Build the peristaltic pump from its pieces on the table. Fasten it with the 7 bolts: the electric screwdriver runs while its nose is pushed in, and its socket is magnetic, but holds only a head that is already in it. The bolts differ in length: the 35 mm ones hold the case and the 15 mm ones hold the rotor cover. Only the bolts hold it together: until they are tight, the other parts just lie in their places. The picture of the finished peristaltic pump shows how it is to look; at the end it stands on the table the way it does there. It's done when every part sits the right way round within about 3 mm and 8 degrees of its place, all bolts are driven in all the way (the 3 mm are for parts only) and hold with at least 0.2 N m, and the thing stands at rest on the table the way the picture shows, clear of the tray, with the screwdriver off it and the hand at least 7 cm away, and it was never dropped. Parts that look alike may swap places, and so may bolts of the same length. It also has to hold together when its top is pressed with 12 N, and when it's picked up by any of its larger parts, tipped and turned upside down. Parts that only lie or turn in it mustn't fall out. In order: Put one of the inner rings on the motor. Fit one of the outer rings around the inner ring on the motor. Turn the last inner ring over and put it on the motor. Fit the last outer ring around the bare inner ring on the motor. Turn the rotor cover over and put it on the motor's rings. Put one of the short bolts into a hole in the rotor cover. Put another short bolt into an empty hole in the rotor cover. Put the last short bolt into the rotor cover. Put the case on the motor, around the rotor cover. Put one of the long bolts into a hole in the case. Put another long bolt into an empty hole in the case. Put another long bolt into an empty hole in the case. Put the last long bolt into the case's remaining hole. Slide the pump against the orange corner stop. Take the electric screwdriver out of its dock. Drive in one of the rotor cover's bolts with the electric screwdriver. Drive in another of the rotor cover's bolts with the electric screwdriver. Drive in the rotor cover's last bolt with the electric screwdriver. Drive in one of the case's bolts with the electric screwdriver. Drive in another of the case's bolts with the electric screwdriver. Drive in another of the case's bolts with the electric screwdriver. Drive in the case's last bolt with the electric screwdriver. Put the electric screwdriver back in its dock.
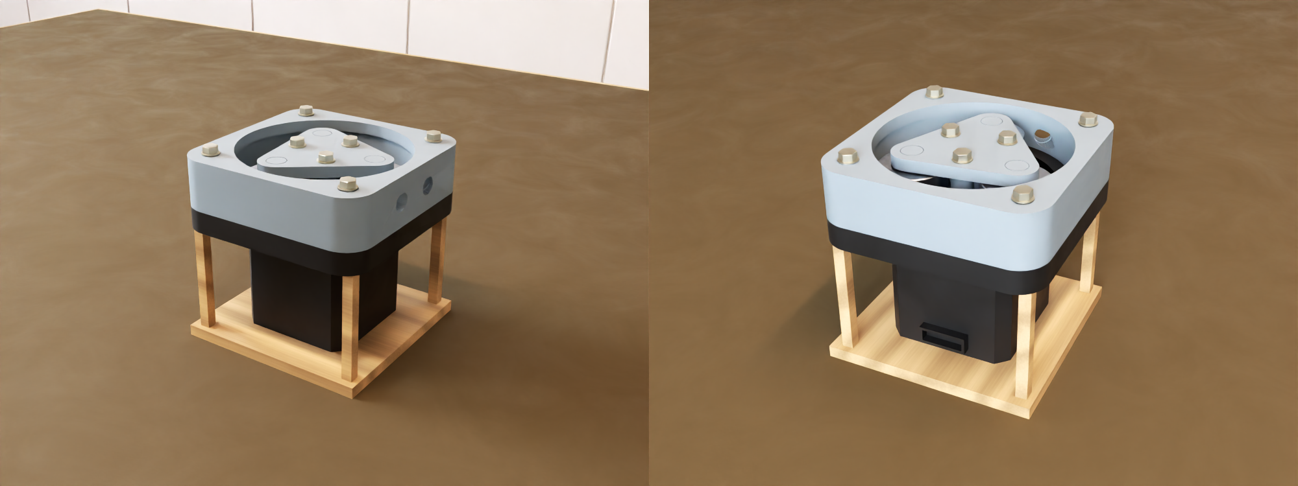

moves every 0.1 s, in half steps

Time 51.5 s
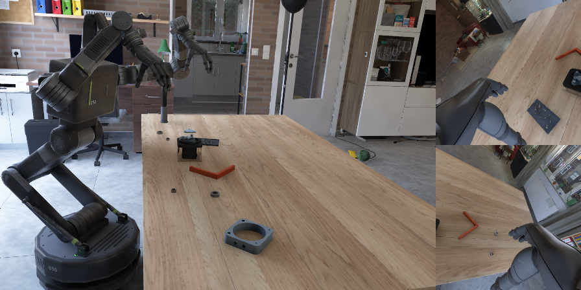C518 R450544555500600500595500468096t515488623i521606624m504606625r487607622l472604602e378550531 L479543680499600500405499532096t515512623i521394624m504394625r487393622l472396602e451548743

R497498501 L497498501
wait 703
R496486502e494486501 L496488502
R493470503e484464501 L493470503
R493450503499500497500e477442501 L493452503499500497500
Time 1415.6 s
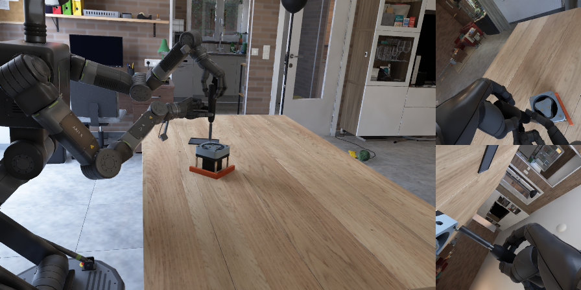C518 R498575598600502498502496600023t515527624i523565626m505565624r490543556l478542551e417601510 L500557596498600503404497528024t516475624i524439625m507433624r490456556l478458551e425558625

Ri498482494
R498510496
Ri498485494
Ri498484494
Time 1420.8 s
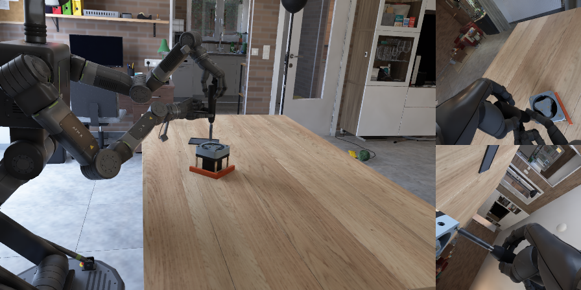C518 R498576598600502498502496600023t515526624i524564625m507565624r490543556l478542551e417601510 L500557596498600503404497528023t516474624i524439625m506433624r490456556l478458551e425559623

hold
hold
R502506497 L502504501
R501506496 L499504502t497467486
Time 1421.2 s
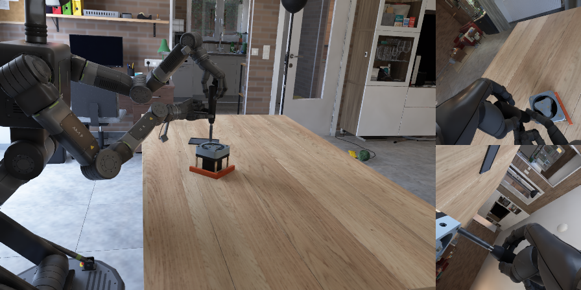C518 R498577598600503498502496600023t515526624i524564625m507565624r490543556l478542551e417601510 L500558596497600503404497528023t516474624i524439625m506433624r490456556l478458551e425559623

Rt507535485m498482492
R501506496 L499506502
Lt496467486
R502508497
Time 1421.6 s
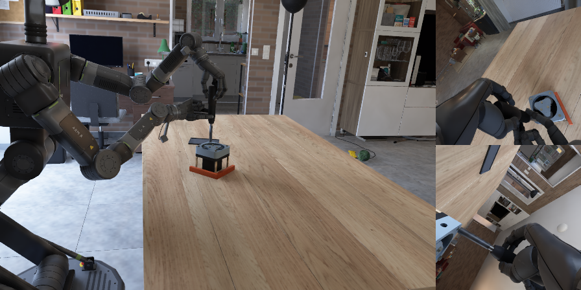C518 R498577598600503498502496600023t515527624i524564625m507565624r490543556l478542551e417601510 L500558596498600503404497528023t516474624i524439625m506433624r490456556l478458551e425560623

L501506503
R501508496
L501508503m500518492
R502508497
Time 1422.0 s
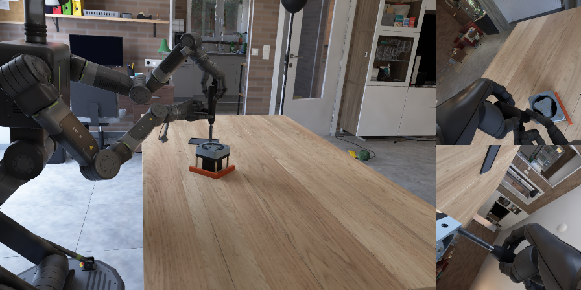C518 R498577598600502498502496600023t515527624i524564625m507565624r490543556l478542551e417602510 L500558596498600503404497528023t515475624i524440625m507433624r490456556l478458551e425560623

hold
R502508497 Lm499517493
hold
R502508497
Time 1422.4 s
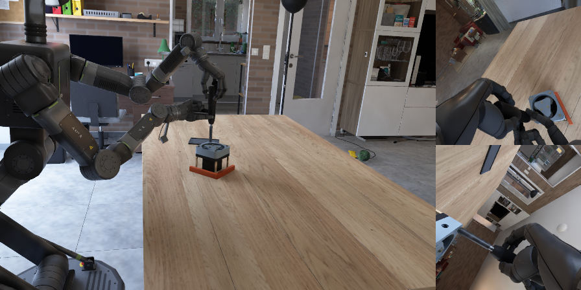C518 R498578598600502498502496600023t515527624i524564625m507565624r490543556l478542551e416602510 L500559596498600503404497528023t515475624i524439625m507433624r490456556l478458551e425560623

L500508500
R501508496
Rt508535485
R502508497
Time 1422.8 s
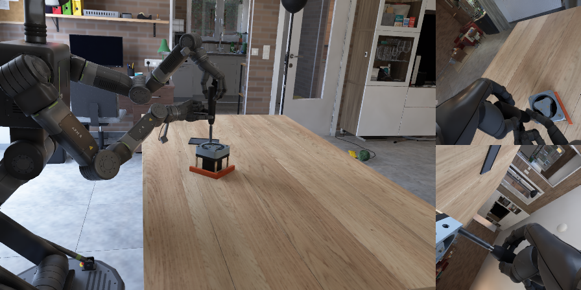C518 R498578598600502498502496600023t515527624i524564625m507565624r490543556l478542551e416602510 L500559596498600503404497528023t516475624i524439625m507433624r490456556l478458551e425560623

hold
L501506503
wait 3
Rt508534486m499483492 Lt495468487i498508497
Rt508532487i498486495m499484493 L502504501t495470489i498507498m499516494
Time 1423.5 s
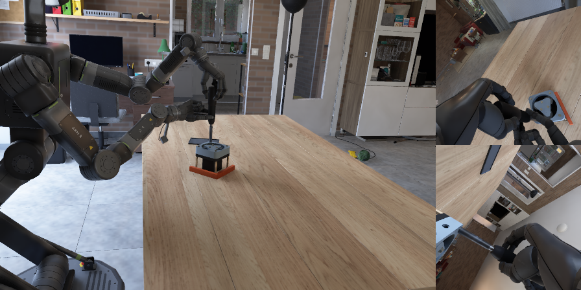C518 R498578598600502498502496600023t515527624i524564625m507565624r490543556l478542551e416602510 L500559596498600503404497528023t516475624i524439625m507433624r490456556l478458551e425560623

R502504497t508530489i498487496 L502502501t494472489i499506498m499515494
R501502496t508529489i498488496m499485494e507496493 L502498501t494473490i499505498e499494509
R499498497e514492490 L501496503m499514494
R499494497t507528490e517490490 L499490502t494474491i499504499e499488516
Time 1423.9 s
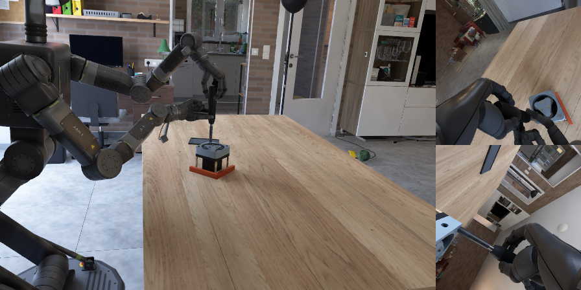C518 R498577598600503498502496600023t515527624i524565625m507565625r490543556l478542551e418601509 L500558596497600503404496528024t515475624i524439625m507433624r490456556l478458551e425559624

R499492497t507527491m498485494e516490491 L497490501m499514495
R499492497e517490493 L499488502e499486516
R499492497m499486494 L499490502t495474491m499513495
Ri498488496e511494495 L499490502t495475491
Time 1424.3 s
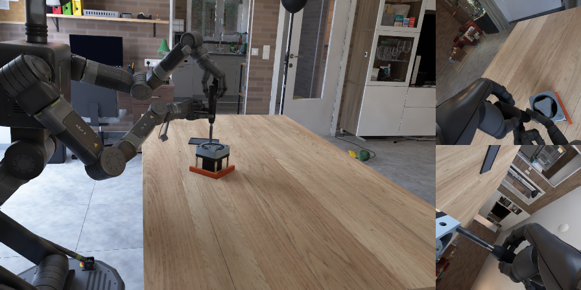C518 R499577598600503497503497600024t516527624i524565625m506565625r490543556l478542551e421599507 L500558596497600503404496528024t515475624i524439625m508433625r490456556l478458551e425557627

Rt506526491
hold
hold
hold
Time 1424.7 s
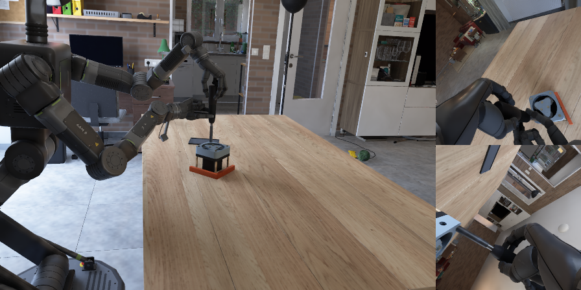C518 R499576598600503497503497600024t516527624i524565626m506566625r490543556l478542551e422599507 L500557596497600503404496528024t514475624i524439625m508433625r490456556l478458551e425557627

hold
Lm499514494
Lt496475491
Rt505525491
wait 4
Li499504499
hold
Lt497475492
hold
Rt504525492 Lm498514494
hold
Ri498488497 Lt497475491
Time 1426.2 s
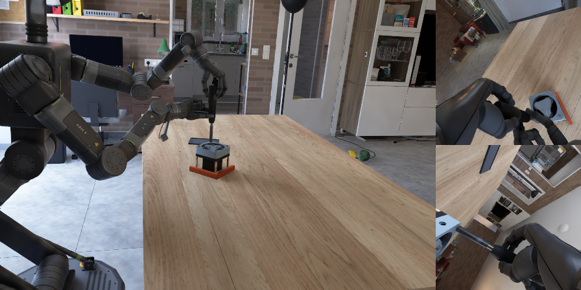C518 R499576598600503498503497600024t516527624i524565626m506566625r490543556l478542551e422599507 L500557596497600503404496528024t515475624i524439625m507433625r490456556l478458551e424557627

hold
R499496497
Rt504525491i498488496
hold
hold
hold
hold
hold
hold
Lt498475492
hold
hold
hold
Lt498475491
hold
Lm499515494
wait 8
Rt503525492
hold
hold
hold
hold
hold
hold
Lt499475492
hold
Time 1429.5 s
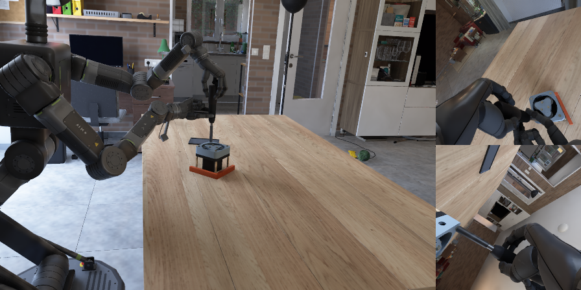C518 R499576598600503498503497600024t515527624i524565626m506566625r490543556l478542551e422599507 L500557596497600503404496528024t515475624i524439625m507433625r490456556l478458551e425557627

Lt499475491
hold
hold
hold
hold
hold
hold
hold
hold
hold
hold
hold
Rt503525491
hold
hold
hold
hold
hold
Lm499515493
hold
Rm499485494
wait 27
L498492499e499490509
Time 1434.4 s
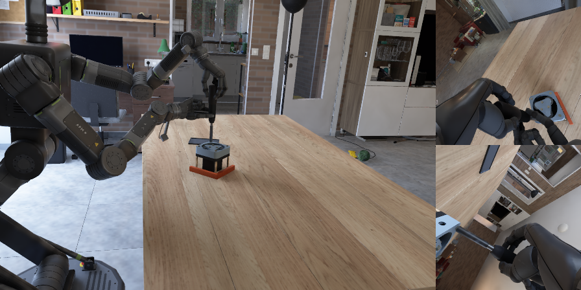C518 R499576598600503498502497600024t515527624i524565626m506566625r490543556l478542551e422599507 L500557596497600503404496528024t515475624i524439625m507433625r490456556l478458551e425557627

R499494497 L497490501
R499492497 L497488501e499484516
R498492499 L499488502
R498490499 L499486502e501482513
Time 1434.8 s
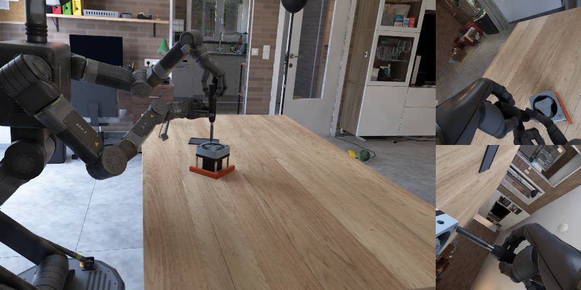C518 R499576598600503498503496600024t515527624i524565626m506566625r490543556l478542551e422598507 L500557596497600503404497528024t515475624i524439625m507432624r490456556l478458551e424554629

R498488496 L500484500
R498486496 L498482499e500478510
R498484496 L498482499
R497486498 L498482499
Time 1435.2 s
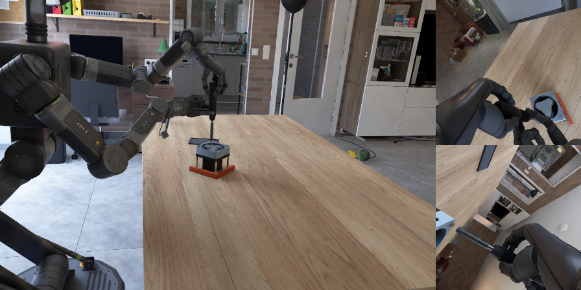C518 R499573598600503498502496600024t515527624i524565626m506566625r490543556l478542551e423597507 L500554596497600503404497528024t515475624i524439625m507432624r490456556l478458551e424551631

R498490496 L498486499
R498492496
R498494496
hold
hold
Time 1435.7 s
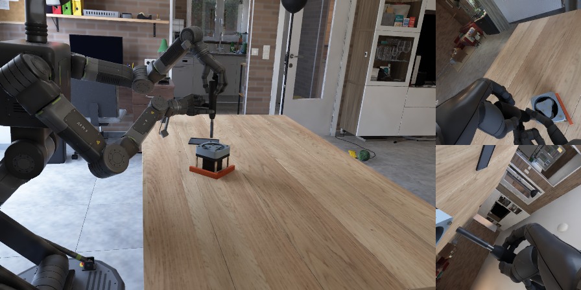C518 R499572598600503498503497600024t515527624i524565626m506566625r490543556l478542551e424597507 L500553596497600503404497528024t515475624i524439625m507433624r490456556l478458551e424550631

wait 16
Lt500475492
hold
Rt503525492
Lt499475491
hold
hold
hold
Ri499489497
hold
hold
Ri498489497
hold
hold
Rm499485493
hold
hold
hold
hold
hold
hold
hold
hold
hold
hold
Rm500485494
hold
hold
hold
hold
hold
hold
Lt500475491
hold
hold
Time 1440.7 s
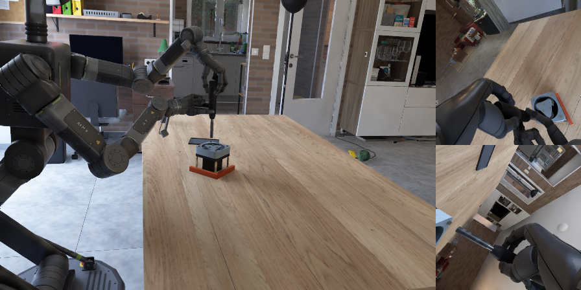C518 R499572598600503498503496600024t515527624i524565626m507566625r490543556l478542551e424597507 L500553596497600503404497528024t516474624i524439625m507432624r490456556l478458551e424550631

hold
hold
hold
hold
hold
hold
hold
hold
hold
Lt499475491
hold
hold
hold
hold
hold
hold
hold
Rt504525491
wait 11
Rt503525492
hold
Ri498488496
hold
hold
Ri498489497
hold
hold
hold
hold
hold
Li499504499
hold
hold
hold
hold
hold
hold
hold
hold
Lm498515494
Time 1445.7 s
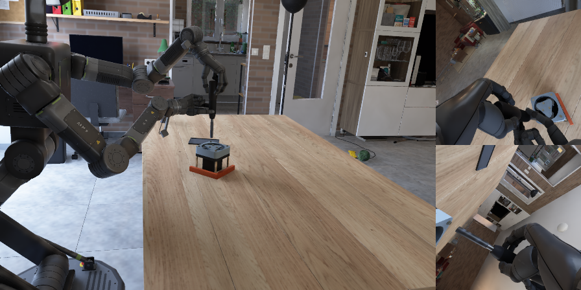C518 R499572598600503498502496600024t515527624i524565626m507566625r490543556l478542551e424597507 L500553596497600503404497528024t516474624i524438625m507432624r490456556l478458551e424550631

hold
Lt498475491
hold
hold
hold
hold
hold
hold
Rt504525491
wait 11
Lt497475492
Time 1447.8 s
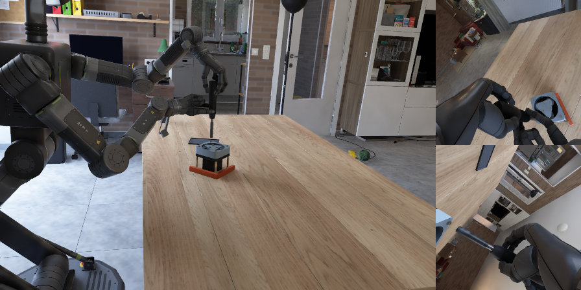C518 R499572598600503498502497600024t515527624i524565626m507566625r490543556l478542551e424597507 L500553596497600503404497528024t516474624i524438625m506432624r490456556l478458551e424550631

hold
Lt497475491
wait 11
Rt503524491
hold
Rt503524492
hold
hold
hold
Lm500515494
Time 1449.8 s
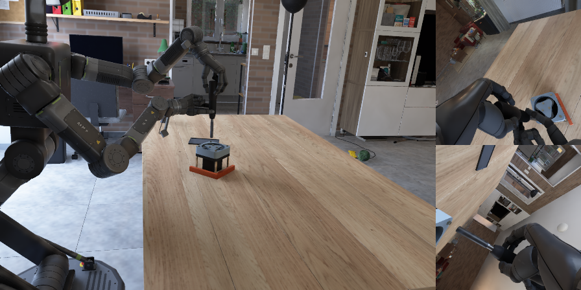C518 R499572598600503498502497600024t515527624i524565626m507566625r490543556l478542551e424597507 L500553596497600503404497528024t515475624i524439625m506432624r490456556l478458551e424550631

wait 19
Lt498475491
hold
hold
hold
hold
hold
R498496496 L498492499
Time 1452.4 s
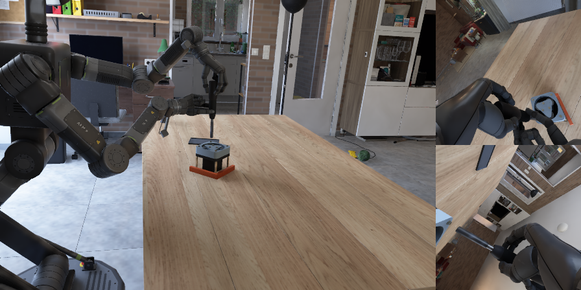C518 R499572598600503498502497600024t515527624i524565626m507566625r490543556l478542551e424597507 L500553596497600503404497528024t515475624i524439625m507432624r490456556l478458551e424550631

R499492497 L500488500503500499500
R501486496502500501500 L501484498e505480503
R501482496 L501482498502500501500
R499484494501502503500 L503482499502498501500e503474507
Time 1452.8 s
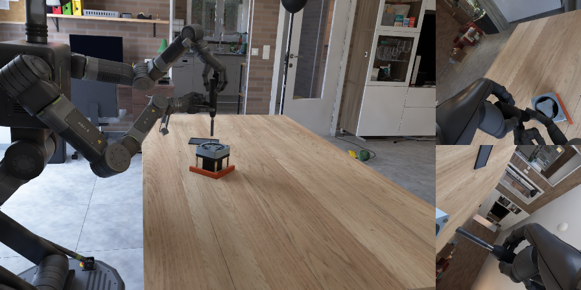C518 R499570598600504498502496600024t515527624i524565626m507566625r490543556l478542551e425596507 L501551596497600503404496528024t515475624i524439625m507432624r490456556l478458551e425548631

R499484494 L503482499
R498488496502500501500 L500486500
Rt503524492 Lt499474491
R498496496
hold
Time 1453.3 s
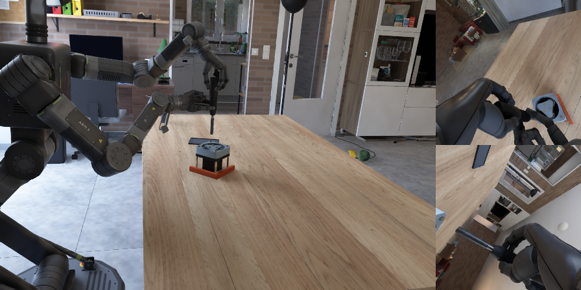C518 R499568598600505498502496600024t515527624i524565626m507566625r490543556l478542551e426595507 L501549596496600503404495528024t515475624i524439625m507432625r490456556l478458551e425545632

hold
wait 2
Rm498484493 B500504500
B499509500
B498515500
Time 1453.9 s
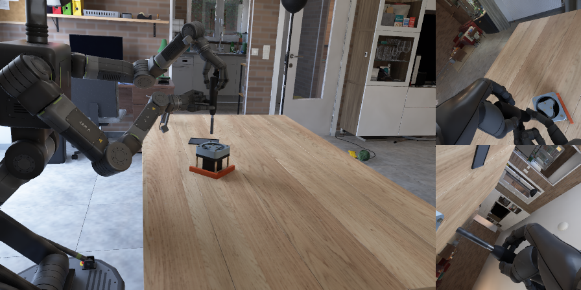C518 R499568599600505498502496600024t514527624i524565626m505566625r490543556l478542551e425595509 L501549597496600504404495528024t515475624i524439625m507432625r490456556l478458551e425545633

Rm500485493 B498521501
B497526501
B497531500
B496536500
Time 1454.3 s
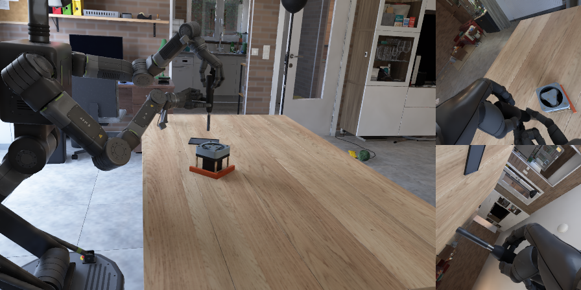C518 R495568611600505498502496600024t515527624i524565626m506566625r490543556l478542551e422595519 L496549609496600504404495528024t515475624i524439625m507432625r490456556l478458551e421545644

B496541501
B495545501
B495549501
B495554501
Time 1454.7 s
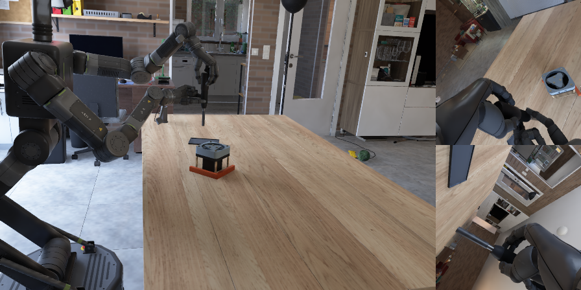C518 R488568631600505498502496600024t515527624i524565626m506566625r490543556l478542551e416595538 L490549630496600504404495527024t515475624i524439625m507432625r490456556l478458551e415545663

B494556501
B494558501
B494561501
B493563501
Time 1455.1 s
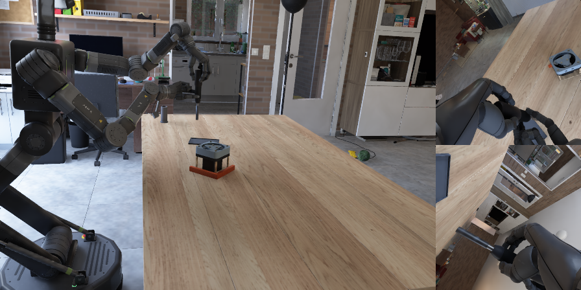C518 R480568657600505499502496600024t515527624i524565626m506566625r490543556l478542551e408595563 L481549655496600504404495527024t515475624i524439625m507432625r490456556l478458551e407545688

L499496502502500501500 B493566501
B493567501
B493568501
B493568501
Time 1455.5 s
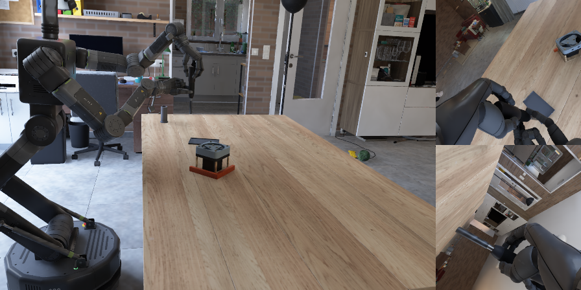C518 R470568686600505499501496600024t515527624i524565626m506566625r490543556l478542551e399595591 L472549684495600503404495527024t515474624i524438625m507432625r490456556l478458551e397545715

B493568501
B493566501
L498496499 B493564501
B493563501
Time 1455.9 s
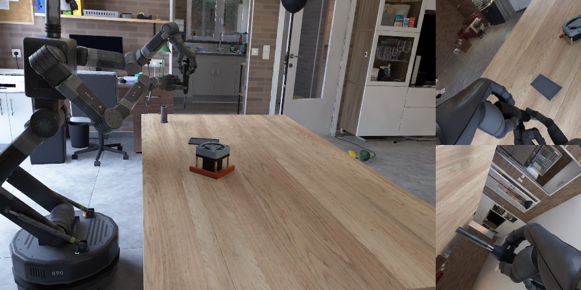C518 R460568714600505499501496600024t515527624i524565626m506566625r490543556l478542551e389595619 L462549712495600503404495527024t515474624i524438625m507432625r490456556l478458551e387545744

B494561501
B494559502
B494556501
Ri499488496 B495553501
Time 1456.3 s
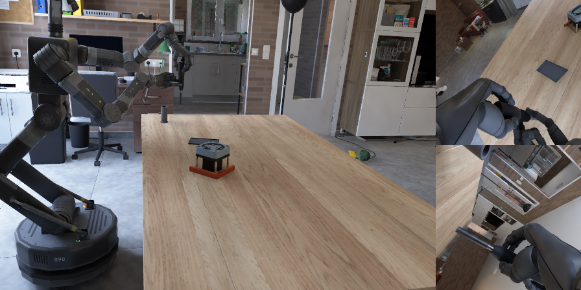C518 R452568739600505499501496600024t515527624i524565626m506566625r490543556l478542551e381595644 L454549737495600503404495527024t515474624i524438625m507432625r490456556l478458551e378545769

B495548501
B495544501
B496539500
B497535500
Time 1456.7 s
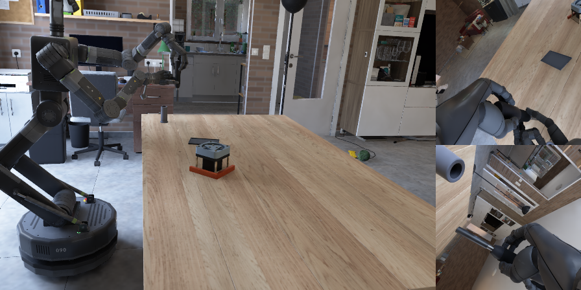C518 R446568755600505500500496600024t515527624i525565626m506566624r490543556l478542551e375595663 L448549753495600503404495526024t515474624i524438625m507432625r490456556l478458551e372545787

B497530501
B497525501
B498519500
B499514500
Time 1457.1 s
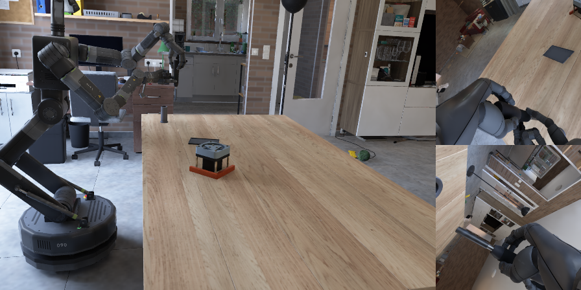C518 R442568767600505500500496600024t515527624i525565626m506566624r490543556l478542551e371595674 L444549765495600503404495526024t515474624i524438625m507432625r490456556l478458551e368545798

B499508500
hold
hold
hold
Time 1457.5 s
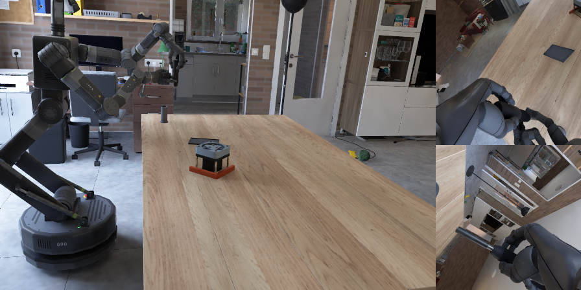C518 R442568767600505500500496600024t515527624i525565626m506566624r490543556l478542551e370595676 L444549766495600503404495526024t515474624i524438625m507432625r490456556l478458551e368545800

hold
hold
hold
hold
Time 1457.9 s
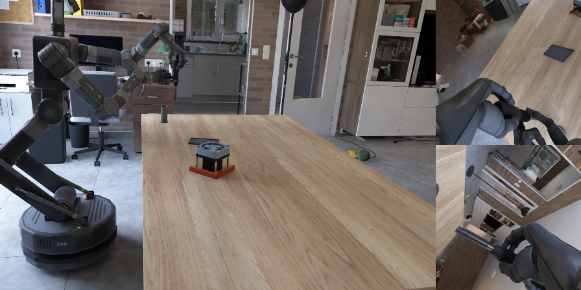C518 R442568768600505500500496600024t515527624i525565626m506566624r490543556l478542551e370595676 L444549766495600503404495526024t515474624i524438625m507432625r490456556l478458551e367545800

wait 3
Rt504524492
Ri497488496 L497496498500500500500
R495496497 L495496497
R486498495 L488496496
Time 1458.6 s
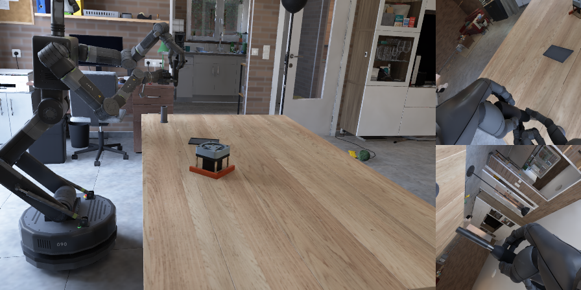C518 R441568767600505500500496600024t515527624i524565625m506566624r490543556l478542551e370595676 L443549766495600503404495527024t515474624i524438625m507432625r490456556l478458551e367545800

R475498495 L476496496
R460498492500500500500 L461498493t499474491
R448500488 L448498491
R441504486 L442502489
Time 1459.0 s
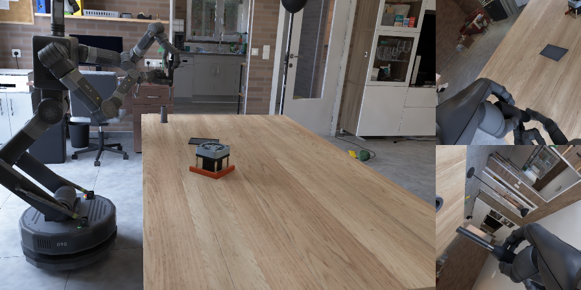C518 R433569766600505500500496600024t515527624i524565625m506566624r490543556l478542551e367598675 L435550764495600503404495526024t515474624i524438625m507432625r490456556l478458551e365548803

R446508487 L445508488
R461514490 L460514492
R477520494 L476520493
R490522498 L490522498
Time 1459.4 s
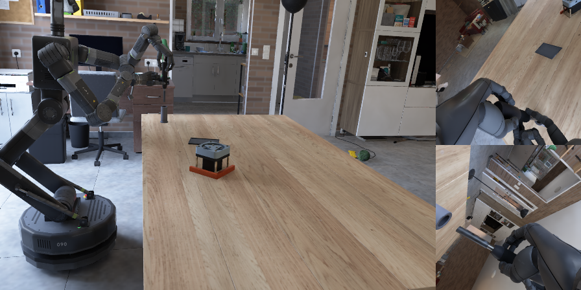C518 R426573765600505500500496600024t515527624i524565625m506565624r490543556l478542551e362602673 L428554763495600503404495527024t515474624i524438625m507432625r490456556l478458551e363554806

R497520498 L496518499
R498512499 L497512498
R498506496t503524492 L497506498
R498500496
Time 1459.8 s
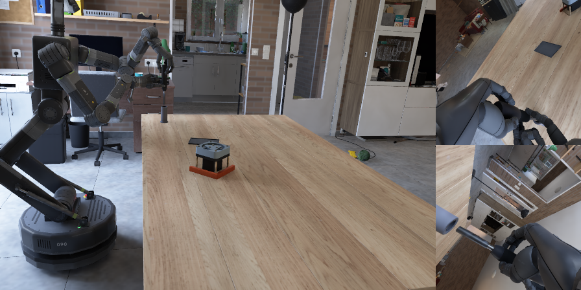C518 R426576765600505500500496600024t515527624i524565625m506566624r490543556l478542551e360604672 L428557763495600503404494526024t515474624i524438625m507432625r490456556l478458551e362556807

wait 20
Rt502524492m500485494
hold
hold
hold
hold
hold
hold
Rm498485494
hold
hold
Rt503524492
hold
hold
hold
hold
hold
hold
hold
hold
hold
hold
hold
hold
hold
hold
hold
hold
Rt502524492
hold
hold
Lm498515494
hold
